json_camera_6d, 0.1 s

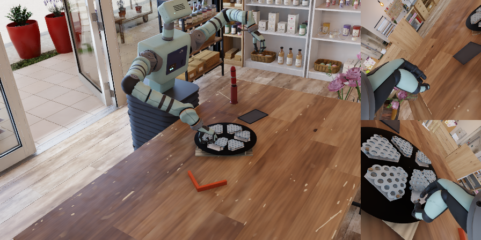R 134 117 1782, 3 88 48, 100 0 -6, 8, tips 14 25 90, 15 54 92, 6 37 62. L 456 -404 2150, 7 87 48, -68 -31 67, 10, tips 13 -27 105, 18 -51 105, 3 -50 105. Base. Camera 1007, -7 -87 -48
{"right": {"position": [0.134, 0.117, 1.782], "rotation": [0.053, -0.481, 0.875, 0.998, 0.003, -0.059], "gripper": 0.008, "thumb": [0.014, 0.025, 0.090], "index": [0.015, 0.054, 0.092], "middle": [0.006, 0.037, 0.062]}, "left": {"position": [0.456, -0.404, 2.150], "rotation": [-0.732, 0.376, -0.568, -0.678, -0.312, 0.666], "gripper": 0.010, "thumb": [0.013, -0.027, 0.105], "index": [0.018, -0.051, 0.105], "middle": [0.003, -0.050, 0.105]}, "base": [0.000, 0.000, 0.000]}

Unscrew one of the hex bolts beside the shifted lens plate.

{"right": {"position": [0.134, 0.117, 1.783], "rotation": [0.366, -0.466, 0.806, 0.930, 0.154, -0.333], "gripper": 0.009, "thumb": [0.014, 0.025, 0.090], "index": [0.015, 0.054, 0.092], "middle": [0.006, 0.037, 0.062]}, "left": {"position": [0.457, -0.403, 2.151], "rotation": [-0.732, 0.374, -0.569, -0.678, -0.312, 0.666], "gripper": 0.010, "thumb": [0.013, -0.028, 0.105], "index": [0.018, -0.051, 0.105], "middle": [0.003, -0.050, 0.105]}, "base": [0.000, 0.000, 0.000]}
